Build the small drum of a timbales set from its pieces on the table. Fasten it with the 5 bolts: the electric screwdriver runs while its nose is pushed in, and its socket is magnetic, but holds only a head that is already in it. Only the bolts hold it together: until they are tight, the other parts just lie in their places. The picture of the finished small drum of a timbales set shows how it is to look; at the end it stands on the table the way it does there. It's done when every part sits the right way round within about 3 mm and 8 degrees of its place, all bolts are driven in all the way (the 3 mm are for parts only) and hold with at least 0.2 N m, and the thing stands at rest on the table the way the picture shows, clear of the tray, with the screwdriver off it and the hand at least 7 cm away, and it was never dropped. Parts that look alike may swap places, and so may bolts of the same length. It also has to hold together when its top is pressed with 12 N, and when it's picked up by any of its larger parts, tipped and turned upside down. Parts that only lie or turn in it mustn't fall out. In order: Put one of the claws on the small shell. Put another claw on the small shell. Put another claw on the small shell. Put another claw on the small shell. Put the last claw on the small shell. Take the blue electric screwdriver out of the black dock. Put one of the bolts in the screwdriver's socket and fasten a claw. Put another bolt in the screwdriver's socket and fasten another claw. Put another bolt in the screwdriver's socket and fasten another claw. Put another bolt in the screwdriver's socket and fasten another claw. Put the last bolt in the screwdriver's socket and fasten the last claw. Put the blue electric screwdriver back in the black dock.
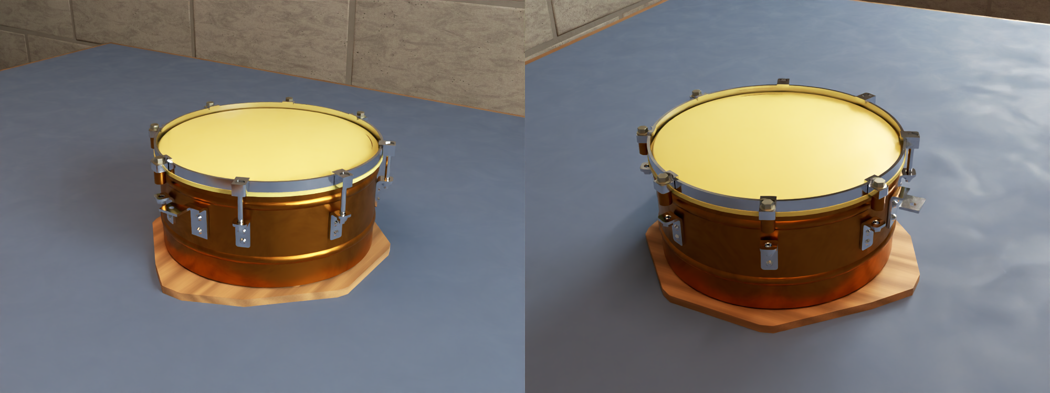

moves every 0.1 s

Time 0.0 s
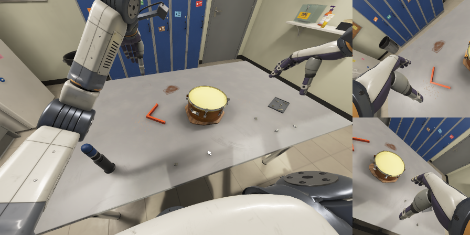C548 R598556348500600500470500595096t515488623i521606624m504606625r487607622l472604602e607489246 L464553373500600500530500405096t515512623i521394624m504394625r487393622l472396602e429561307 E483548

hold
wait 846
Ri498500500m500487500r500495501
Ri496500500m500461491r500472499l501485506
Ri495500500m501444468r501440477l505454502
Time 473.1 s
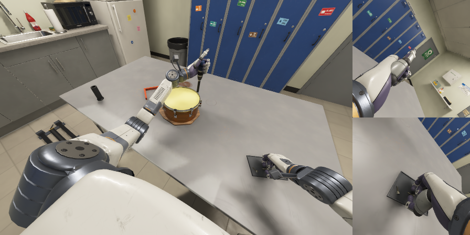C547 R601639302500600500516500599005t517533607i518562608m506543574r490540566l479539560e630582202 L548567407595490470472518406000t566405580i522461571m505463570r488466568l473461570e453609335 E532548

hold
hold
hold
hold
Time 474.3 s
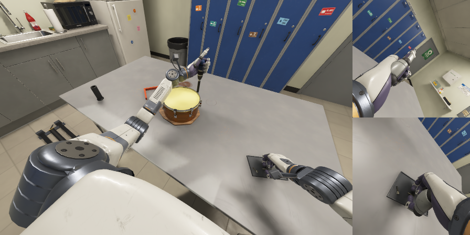C548 R601639302500600500516500599005t517533607i518562608m506543574r490540566l479539560e630582202 L548566407595489470472517405000t566406580i522462571m505463570r488466568l473461570e453608335 E532548

hold
hold
hold
hold
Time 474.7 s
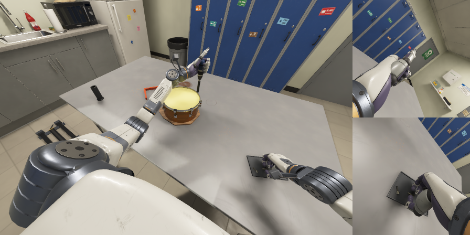C548 R601639302500600500516500599005t517533607i518562608m506543574r490540566l479539560e630582202 L548566407595489470472517405000t566406580i522462571m505463570r488466568l473461570e453608335 E532548

hold
hold
hold
hold
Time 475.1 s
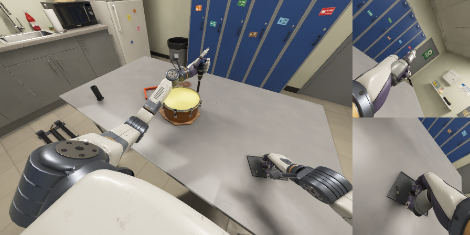C548 R601639302500600500516500599005t517533607i518562608m506543574r490540566l479539560e630582202 L548566407595489470472517405000t566406580i522462571m505463570r488466568l473461570e453608335 E532548

hold
hold
hold
hold
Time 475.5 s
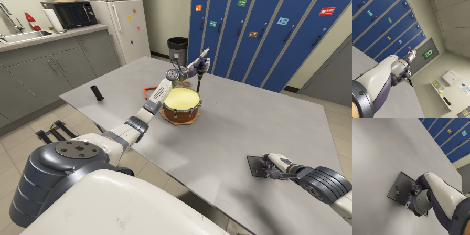C548 R601639302500600500516500599005t517533607i518562608m506543574r490540566l479539560e630582202 L548566407595489470472517405000t566406580i522462571m505463570r488466568l473461570e453608335 E532548

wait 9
L500501500
hold
L500501499
L500500500i500500496
L500500500
L500499500
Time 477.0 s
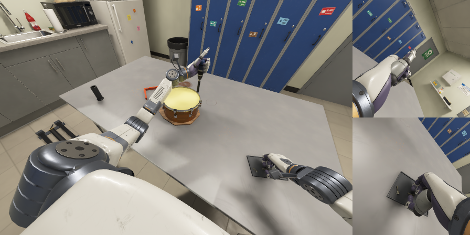C548 R601639302500600500516500599005t517533607i518562608m506543574r490540566l479539560e630582201 L548566406595489470472517406000t566406580i522462571m505463570r488466568l473462570e453608335 E532548

L500498500
L500497500
L500496499
L500495499r500498495
L500493499m500498494
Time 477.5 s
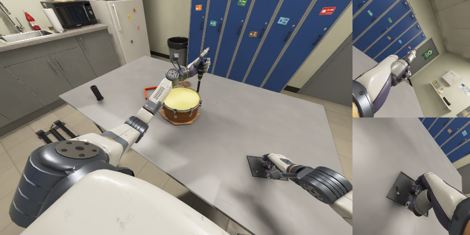C548 R601639301500600500516500599005t517533607i518562608m506543574r490540566l479539560e630582201 L548565406595489470472517405000t566406580i522462571m505463569r488466568l473462570e453608334 E532548

L500491499
L500491499r500498495
L500494500
hold
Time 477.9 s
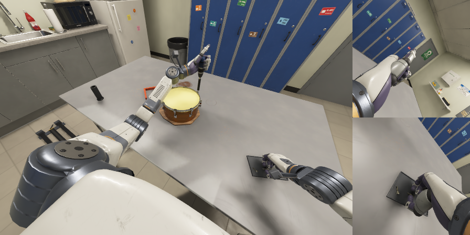C548 R601639301500600500516500599005t517533607i518562608m506543574r490540566l479539560e630582201 L548562406595488470472517405000t566406580i522462571m505463569r489466567l473462570e453607336 E532548

L500499500
hold
hold
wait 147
R501502500
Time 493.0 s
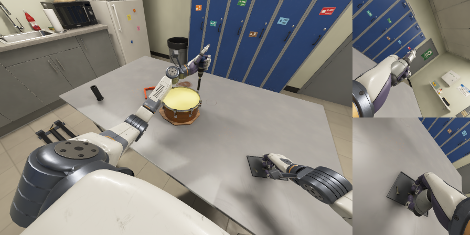C548 R601639301500600500516500599005t517533607i518562608m506543574r490540566l479539560e630582201 L548562406595488470472517405000t566406580i522462571m505463569r489466567l473462570e453607336 E532548

R502504501
R502505501
R501505500
R500505499
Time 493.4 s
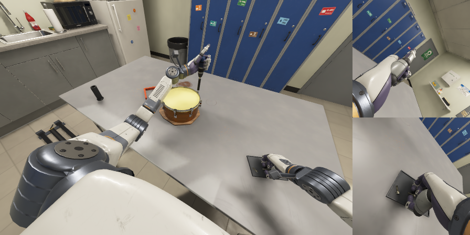C548 R601641302500600500516500599005t517533607i518562608m506543574r490540566l479539560e629582201 L548562406595488470472517405000t566406580i522462571m505463569r489466567l473462570e453607336 E532548

R500506499
R500505500
R500500500
hold
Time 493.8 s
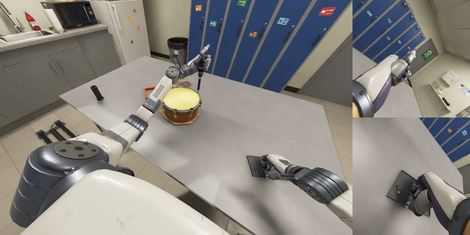C548 R601642302500600500516500599005t517533606i518561608m506543574r490540566l479539560e629583201 L548562406595488470472517405000t566406580i522462571m505463569r489466567l473462570e453607336 E532548

hold
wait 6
Rt500503500i500497500
Rt500502499i500498499
R499501499t501504498i501496498m500500498r500501498l500500498
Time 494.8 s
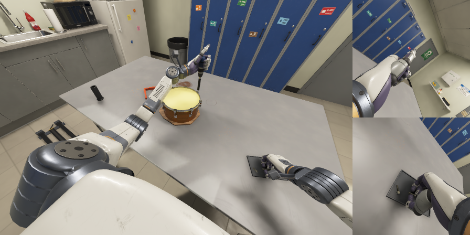C548 R601642302500600500516500599002t517535606i518559607m506543574r490540566l479539560e629583201 L548562406595488470472517405000t566406580i522462571m505463569r489466567l473462570e453607336 E532548

Rt501506497i501495497m500500497r500500497l500500497
R500501500m500500497l501500497
R500501500i500497499m500500497r500500497l501501497
R500502500i500498500m500500497r500500497
